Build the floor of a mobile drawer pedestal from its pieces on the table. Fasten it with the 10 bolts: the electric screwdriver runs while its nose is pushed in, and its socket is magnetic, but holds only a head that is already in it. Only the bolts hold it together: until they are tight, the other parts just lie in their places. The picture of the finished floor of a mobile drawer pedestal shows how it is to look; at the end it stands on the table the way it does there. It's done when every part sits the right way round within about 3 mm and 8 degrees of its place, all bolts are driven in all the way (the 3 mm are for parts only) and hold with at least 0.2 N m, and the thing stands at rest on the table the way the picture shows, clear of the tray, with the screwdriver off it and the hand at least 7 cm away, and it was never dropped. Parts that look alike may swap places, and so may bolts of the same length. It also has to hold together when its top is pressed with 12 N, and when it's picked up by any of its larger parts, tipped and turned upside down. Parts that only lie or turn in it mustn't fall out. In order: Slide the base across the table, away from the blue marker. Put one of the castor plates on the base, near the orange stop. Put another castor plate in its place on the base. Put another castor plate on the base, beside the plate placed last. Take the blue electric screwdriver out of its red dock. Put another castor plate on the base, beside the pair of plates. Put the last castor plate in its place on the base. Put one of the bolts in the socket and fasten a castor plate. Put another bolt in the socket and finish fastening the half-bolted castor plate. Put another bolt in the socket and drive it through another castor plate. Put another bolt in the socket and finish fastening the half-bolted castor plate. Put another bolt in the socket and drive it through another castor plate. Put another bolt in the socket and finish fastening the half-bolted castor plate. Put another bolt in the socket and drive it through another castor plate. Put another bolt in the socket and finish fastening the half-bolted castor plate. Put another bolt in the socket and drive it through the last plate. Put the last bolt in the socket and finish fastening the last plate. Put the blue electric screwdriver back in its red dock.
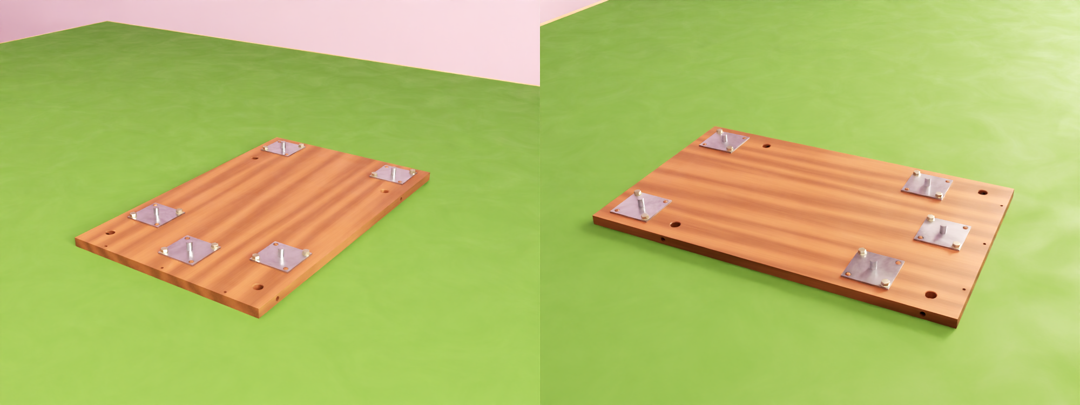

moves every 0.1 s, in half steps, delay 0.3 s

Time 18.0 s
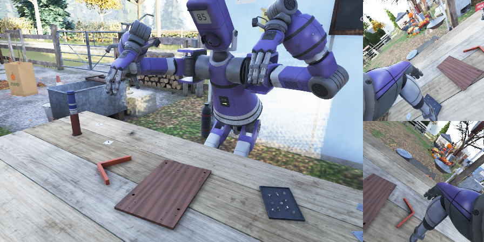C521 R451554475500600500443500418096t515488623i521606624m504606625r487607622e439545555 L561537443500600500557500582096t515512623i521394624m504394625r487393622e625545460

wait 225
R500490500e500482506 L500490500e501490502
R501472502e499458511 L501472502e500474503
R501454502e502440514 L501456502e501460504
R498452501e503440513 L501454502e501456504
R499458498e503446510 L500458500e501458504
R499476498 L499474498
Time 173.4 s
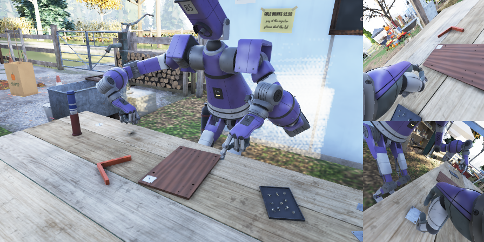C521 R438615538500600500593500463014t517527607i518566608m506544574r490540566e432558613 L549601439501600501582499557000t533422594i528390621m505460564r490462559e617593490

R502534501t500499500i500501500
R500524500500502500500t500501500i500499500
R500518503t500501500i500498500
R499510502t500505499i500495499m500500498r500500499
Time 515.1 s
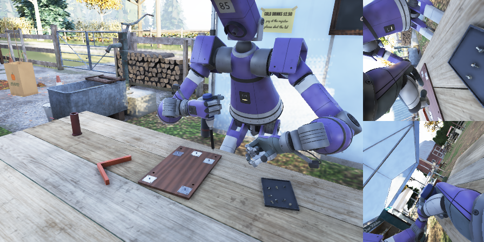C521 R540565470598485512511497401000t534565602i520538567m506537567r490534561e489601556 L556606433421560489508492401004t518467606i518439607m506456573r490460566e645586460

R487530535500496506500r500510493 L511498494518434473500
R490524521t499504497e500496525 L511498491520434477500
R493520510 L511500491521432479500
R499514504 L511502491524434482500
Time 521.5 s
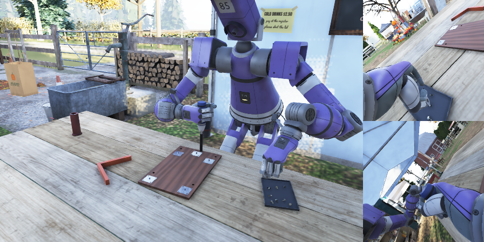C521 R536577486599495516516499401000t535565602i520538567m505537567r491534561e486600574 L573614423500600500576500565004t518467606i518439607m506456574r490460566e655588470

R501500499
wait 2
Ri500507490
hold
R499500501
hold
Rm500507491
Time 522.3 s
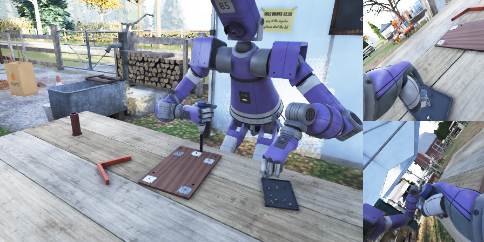C521 R536578485599495516516499401000t535565602i520538567m506537567r491534561e487600574 L573614423500600500576500565004t518467606i518439607m506456574r490460566e655588470

hold
Ri501506490
Re523516494
R500500500
R501506499
R500512500
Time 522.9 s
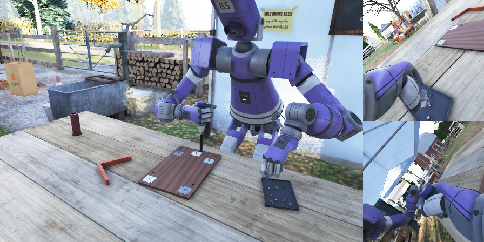C521 R536578486599495516516499401000t534565602i520538568m506537567r491534561e487600574 L573614423500600500576500565004t518467606i518439607m506456574r490460566e655588470

R500516500
R500520500m499507491
hold
R500510500i501506490
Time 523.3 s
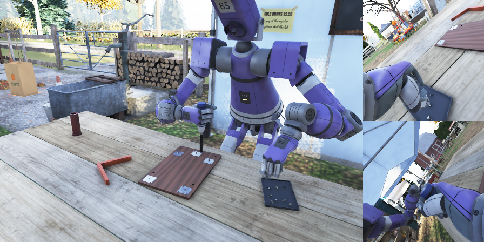C521 R536579486599495516516498401000t534565602i520538567m506537567r491534561e490602574 L573614423500600500576500565004t518467606i518439607m506456574r490460566e655588470

hold
hold
hold
hold
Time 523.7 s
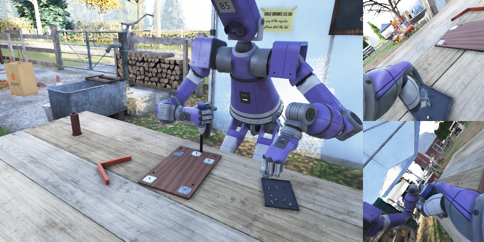C521 R537580486599496516516498401000t534565602i520538567m505537567r491534561e490602574 L573614423500600500576500565004t518467606i518439607m506456574r490460566e655588470

Rm500507491
hold
hold
hold
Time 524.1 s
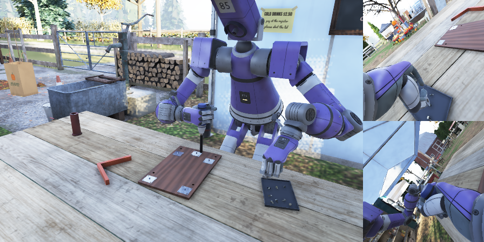C521 R537580486599496516516498401000t534565602i520538567m505537567r491534561e490602574 L573614423500600500576500565004t518467606i518439607m506456574r490460566e655588470

Rr498510492
R499508499t499504498
hold
hold
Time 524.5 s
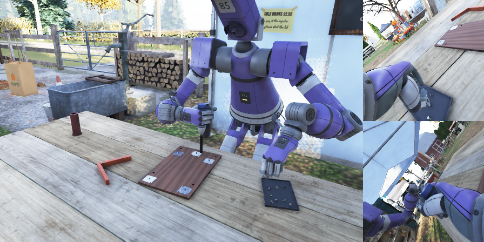C521 R537580486599496516516498401000t534565602i520538567m505537567r491534561e490602574 L573614423500600500576500565004t518467606i518439607m506456574r490460566e655588470

R499508499m501507491
Rr499510492
R497508500
hold
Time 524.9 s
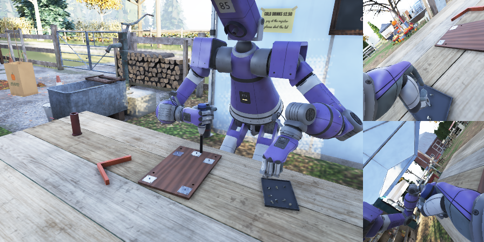C521 R537580486599496516516498401000t535565602i520538567m505537567r490534561e490602574 L573614423500600500576500565004t518467606i518439607m506456574r490460566e655588470

R499508499
R499508499
Rm500507491r499510492
hold
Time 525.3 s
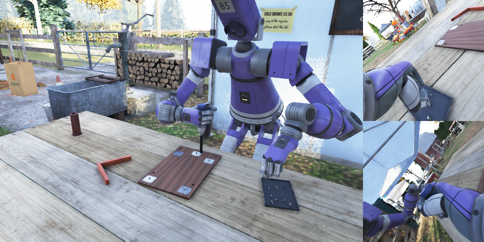C521 R537580486599496516516498401000t535565602i520538567m506537567r490534561e490602574 L573614423500600500576500565004t518467606i518439607m506456574r490460566e655588470

R499508499
Rt498504497m499507491
hold
hold
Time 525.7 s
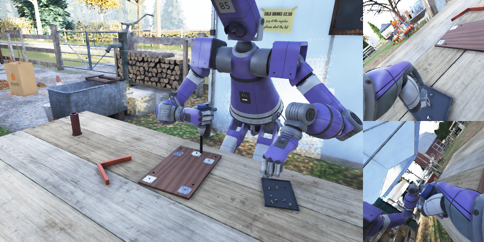C521 R537581486599496516516498401000t535565602i520538567m506537567r490534561e491603574 L573614423500600500576500565004t518467606i518439607m506456574r490460566e655588470

hold
hold
Re534522494
hold
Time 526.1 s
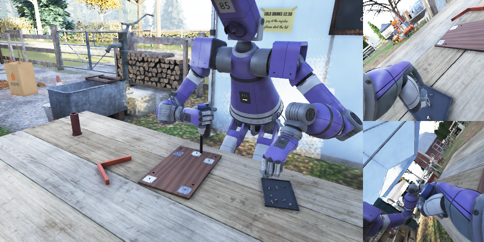C521 R537581486599496516516498401000t534566602i520538567m505537567r490534561e490603574 L573614423500600500576500565004t518467606i518439607m506456574r490460566e655588470

hold
R496510499
hold
Rm500507491
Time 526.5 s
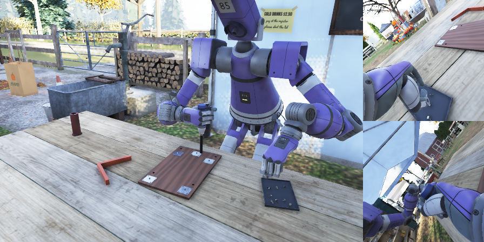C521 R537581486599496516516498401000t534565602i520538567m505537567r490534561e494605573 L573614423500600500576500565004t518467606i518439607m506456574r490460566e655588470

Rr500510492
hold
Rt499503497
Rr499510492
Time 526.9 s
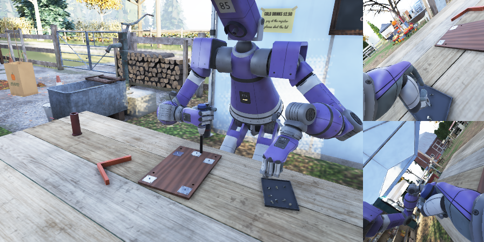C521 R537581486599496516516498401000t534566602i520538567m505537567r490534561e494605573 L573614423500600500576500565004t518467606i518439607m506456574r490460566e655588470

hold
hold
hold
hold
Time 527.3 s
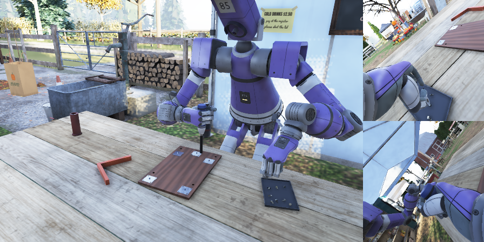C521 R537581486599496516516498401000t534566601i520538567m505537567r491534561e494605573 L573614423500600500576500565004t518467606i518439607m506456574r490460566e655588470

Rt499503499i501507491
hold
hold
Rr498510492
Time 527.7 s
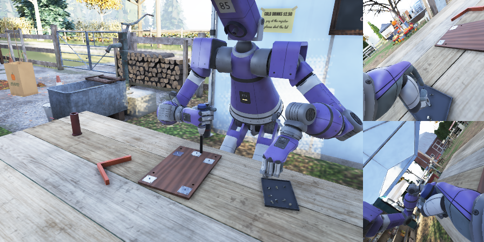C521 R537581486599496516516498401000t534566601i520538567m505537567r491534561e494605573 L573614423500600500576500565004t518467606i518439607m506456574r490460566e655588470

hold
hold
hold
hold
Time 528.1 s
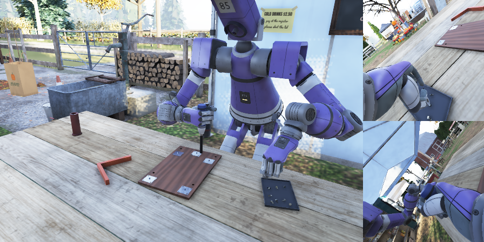C521 R537581486599496516516498401000t535565602i520538568m505537567r491534561e494605573 L573614423500600500576500565004t518467606i518439607m506456574r490460566e655588470

hold
Rt498503498
hold
hold
Ri500507490
Rr499510492
hold
hold
hold
Rt499503498
Ri501506490
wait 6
Rt500503498
Rr500510492
hold
hold
hold
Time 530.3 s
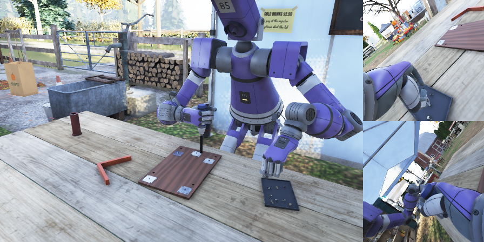C521 R537581486599496516516498401000t534565602i520538568m505537567r490534561e494605573 L573614423500600500576500565004t518467606i518439607m506456574r490460566e655588470

hold
hold
Rt498504498m500507492r499509492
hold
hold
Rr498509491
hold
hold
Rm500507491
hold
hold
Rr499510492
hold
hold
Rm500506491
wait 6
Rt499503497
Rm499506491
hold
hold
hold
R503508497503500503500 L499502499
R513508493506500508500r500510492 L500506500
R525510489507500518500 L500518500497502503500
R540518483511500528500 L501532501496504507500
R548524480513500535500t499503499 L501542501494506508500
R549528479513502535500m500506491 L500544500494506506500
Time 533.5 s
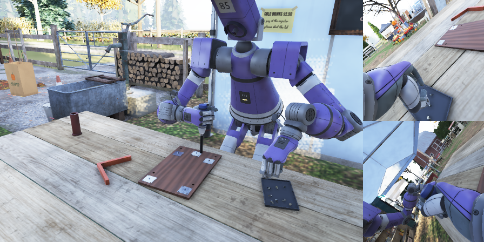C521 R538581485599499516516500401000t534566601i520538568m505537567r490534561e493605572 L573614423500600500576500565004t518467606i518439607m506456574r490460566e655588470

R545528483513502533500 L499540499496504504500
R537522486510502527500i501506489r499510492 L499532499
R524510490506500517500 L500520500
R516498493 L499512501499500501500
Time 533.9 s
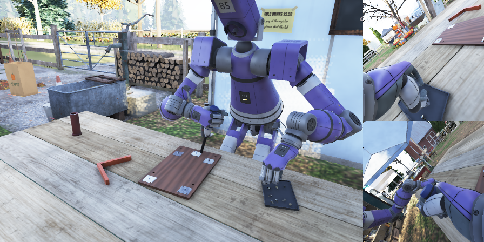C521 R547585482597519517515512402000t534565602i520538568m505537567r491534561e489602567 L573622423496600496578506562004t518467606i518439607m506456574r490460566e657590476

R510486496 L499508501
R507474499497500497500 L500504500
R503476500m501506491r498509492
R500486500499500499500 Li500500501
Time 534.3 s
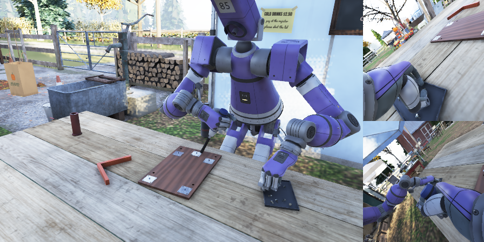C521 R553588479593531518513519403000t535565602i520538567m505537567r491534561e487600561 L572626423494600495578507562004t518467606i518439607m506456574r490460566e658592478

Li499499501
hold
Rr499510492
Rt499504497i501506490 Lt499501501
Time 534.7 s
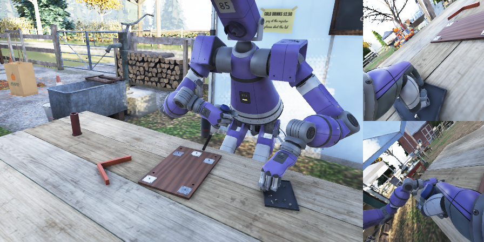C521 R554584479594529518513517402000t535565602i520538567m506537567r490534561e487600560 L572627423494600495578508562004t518467606i518439607m506456574r490460566e658592478

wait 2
Rm500507491 L501504501
L500506500t500501501
Rr500510492 Li499499501
L500504500
Li500500501
Lt500498499i500502499m500500499r500500499
Lt501496498i501504498m500500497r500500497
Rr499510492
Lm500500497r500500497
L501502501t500498500i500501500m500500497r500500497
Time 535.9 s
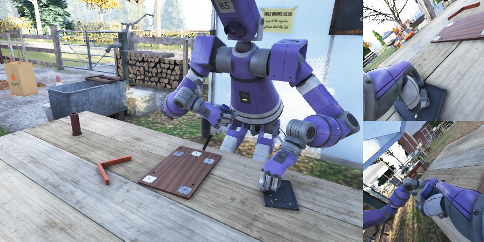C521 R554584479594529518513517402000t535565602i520538567m506537567r491534561e487600560 L572627423494600495578508562004t517467606i518439608m506456574r490460566e658592478

Rm499507491 L501504501m500500497
Rt499503498 L500500500i500501500m500500497r500500497
Lt500499500i500502500m500500497r500499497
Lt500499500m500500497
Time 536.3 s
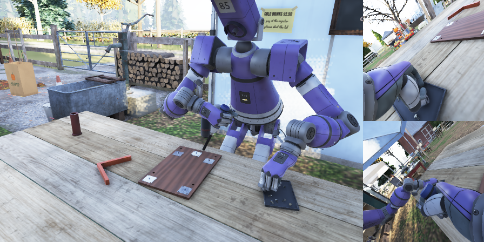C521 R554584479594529518513517402000t535565602i520538567m506537567r491534561e487600560 L572627423494600495578508562000t518463604i519443606m506456570r490460562e658592478

Lt500498500i500502500m500500497r500499498
Rm500507491 Lm500499498r500499498
Lt499502502i499498502m500500507r500501506
Lt499502501i499498502m500500510r500502509
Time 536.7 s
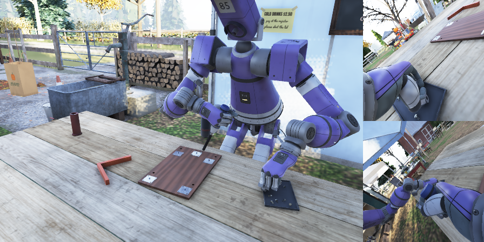C521 R554584479594529518513517402000t535565602i520538567m505537567r491534561e487600560 L572627423494600495578508562000t518462605i519444606m506456566r490459559e658592478

L500502500t499497501i500503502
Rm501507491 Lt500496501
L500504500
Lt501500500i500501499
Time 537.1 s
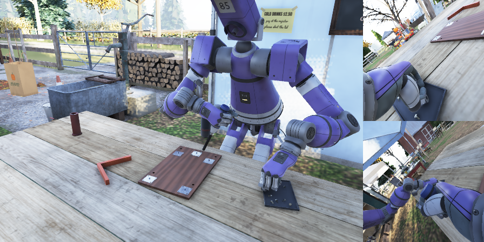C521 R554584479594529518513517402000t535565602i520538567m505537567r491534561e487600560 L572627423494600495578508562000t518462606i519444607m506457570r490460563e658592478

Ri501507490r498510493 L501502501t501498498i501504498m500500498r500499498
Lt501497497m500500497r500500497
L500508500
Rm500507491 Lm500500497r500500497
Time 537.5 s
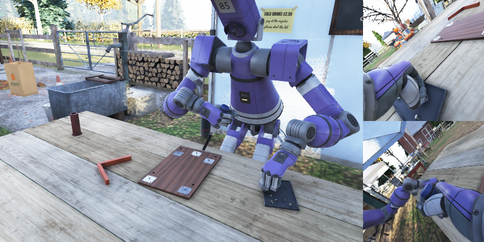C521 R554584479594529518513517402000t535565602i520538567m506537567r491534561e487600560 L572627423494600495578508562000t517459607i519446608m506456574r490460566e658592478

Rr499510492 Lt500496498m500500497r500500497
Lm500500497
Lm500500497r500500497
Lm500500497e504494496
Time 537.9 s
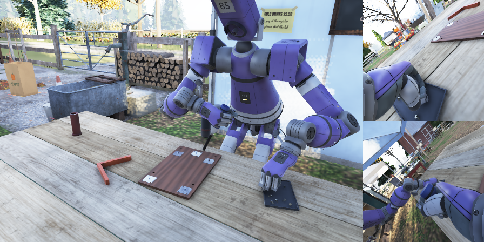C521 R554584479594529518513517402000t535565602i520538567m506537567r490534562e487600560 L572627423494600495578508562000t518460606i519447608m506456571r490460563e658592478

Lm500500497r500499497
Lm500500497
Rr500510492 Lm500499498
Lr500499499
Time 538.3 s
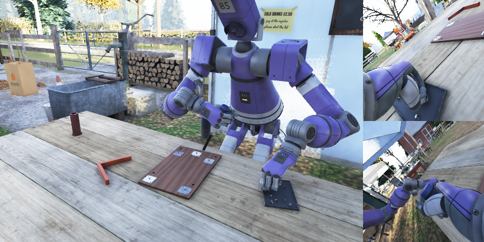C521 R554584479594529518513517402000t535565602i520538567m506537567r490534561e487600560 L572627423493600495578508562000t518460606i519447608m507456567r490460560e658592478

hold
Rt500503498 Lr500499499
hold
Rr499510492
hold
Rm499507491
Rt499503498
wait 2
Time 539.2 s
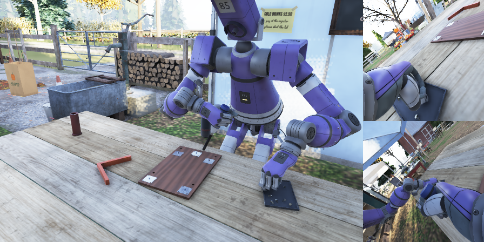C521 R554584479594529518513517402000t535565602i520538567m505537567r491534561e487600560 L572627423493600495578509562000t518460606i519447608m507455564r490458557e658591478

R499498499 L501506501
R497498497500500500500 L501504501
R496494493499500496500m500507492 L501498501
R494488489497502494500 L500490500
R491482483496504490500 L497478500500504500500
R489480480496504487500m501507491 L496470501499510499500
R487478476496504484500 L493470504500524497500
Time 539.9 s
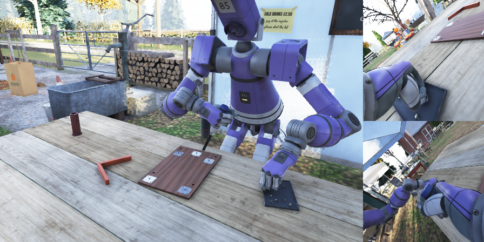C521 R553583479595528518513517402000t535565602i520538567m505537567r491534561e487600560 L572627423494600495578508562000t518459606i519447608m507455564r490458557e658591478

R486476475496504484500 L490470507500538494500
R486474475494504483500r498510492 L486474509500550494500
R484474473494504483500 L482476510499562493500
R487474473496504482500 L479478510496570493500
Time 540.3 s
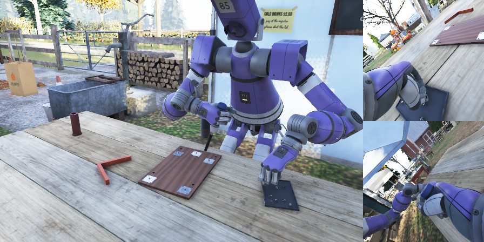C521 R552579474597519514512513402000t535565602i520538568m506537567r491534561e489601558 L572621423495600495583507555000t518459606i519447608m507455564r490458557e659587474

R487474473496504482500 L480476511493572493500
R489474475494504483500r499510492 L482478513492570494500
R486474475494504483500t498503499 L480478514487570496500
R486474475496504482500m500507491 L480480514482570499500
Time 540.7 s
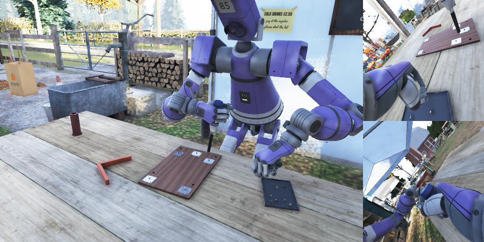C521 R549573469599506511511508401000t535565602i520538568m506537567r490534561e492603555 L568616425498600495599503515000t518459606i519447608m507455564r490458557e658580464

R487476473496504482500 L482482513479568501500
R487474473494506483500 L483484514477568506500
R487474473494504483500 L483488514477566511500
R487474473494504483500t499504497 L484492513476566516500
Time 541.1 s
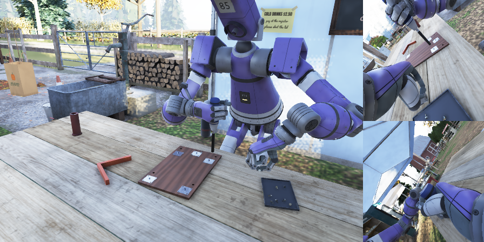C521 R546568464599495509509504401000t535565602i520538568m506537567r490534561e496604551 L565612428498599488596499472000t518459606i519447608m507455564r490458557e651578457

R487474473496504482500r500510492e511500480 L486494511476566521500
R487472473496504482500e500496483 L489496511477562525500
R489474475494504483500e494492483 L490498510479560530500
R489476475494506483500m499506491e494492486 L490502507483558534500
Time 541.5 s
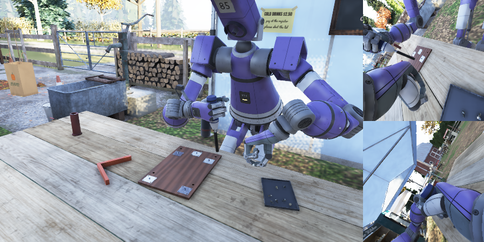C521 R543562457598480507506498400000t535565602i520538568m506537567r490534561e500605546 L560609430480595475568495426000t518459606i519447608m507455564r490458557e646578454

R490476473494504483500e496490484 L489502506487556541500
R493480473497504486500e496490482 L489506506493554544500
R499486473497504489500 L490506504496552547500
R504494473499502493500 L487506504497550545500
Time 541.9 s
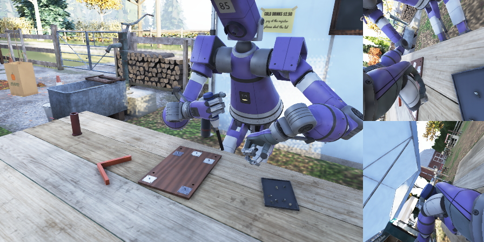C521 R540556452594467505503494400000t535565602i520538568m505537567r491534561e500604543 L557608432450584477531493405000t518459606i519447608m507455564r490458557e646580455

R510498473499502496500m500507491r499510492e511496477 L484504501499544541500
R513502473 L477502503499534533500
R514504475 L475502506499522521500
R513506479500500500500 L475500506499512510500
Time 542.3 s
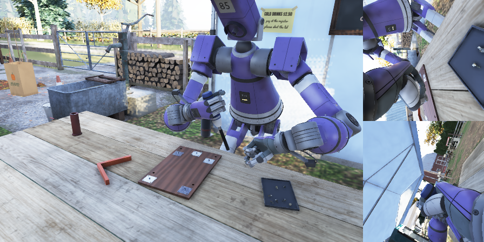C521 R540553446591459504500491400000t535565602i520538568m505537567r491534561e502603538 L553608434421561499496494400000t517459606i519447608m507455564r490458557e641585457

R513506484m501507491 L479500504499506504500
R507502490t499503497 L487498501
R504500496 L494500500
R501500499 L497500500
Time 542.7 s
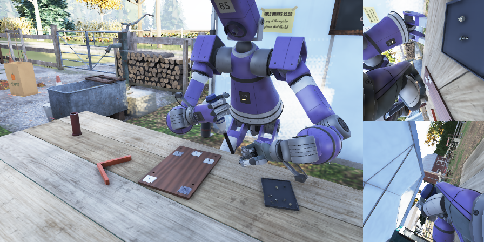C521 R542554441590458504500491400000t535565602i520538568m505537567r491534561e504602534 L548608436413547515479491403000t517459606i519447608m507455564r490458557e633588456

hold
hold
hold
hold
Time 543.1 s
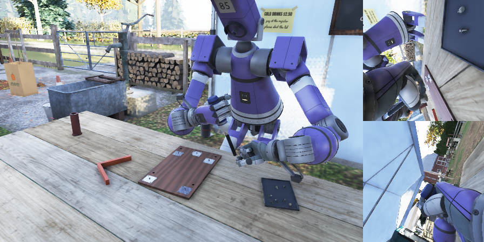C521 R543555439590457503499491400000t535566601i520538567m506537567r491534561e505602533 L546608436413546515478491403000t517459606i519447608m507455564r490458557e632588455

Rm500507491r498510493
Rt499503499
hold
hold
hold
Rr499510492
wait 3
Rr500510492 L500498500
L499492499
Rm499507491 L500488497
L499488496
L499488496
L499488496
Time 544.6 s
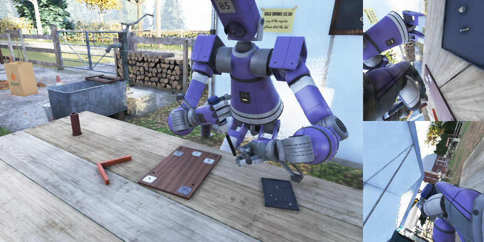C521 R543555439590457503499491400000t535565602i520538567m506537567r491534561e505602533 L546607436413547515478491403000t517459606i519447608m507455564r490458557e632588455

L500492500
Rm500507491 L500496503
Rr499510493
L499498501
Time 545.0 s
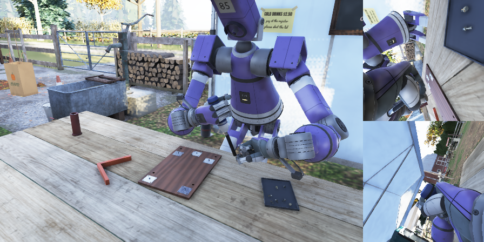C521 R543555439590457503499491400000t535565602i520538568m505537567r491534561e505602533 L546605435413547515478491403000t517459606i519447608m507455564r490458557e631587454

L500496503
Rm501507491 L499496504
L499496504
Rt500503498
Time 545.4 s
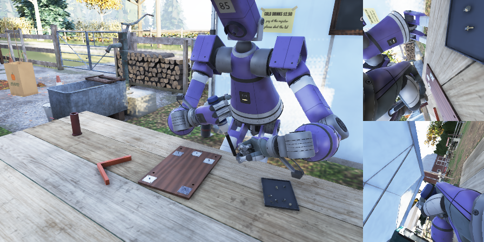C521 R543555439590457503499491400000t535565602i520538568m505537567r491534561e505602533 L546604435413547515478491403000t517459606i519447608m507455564r490458557e631587454

L500496503
L500500500
hold
hold
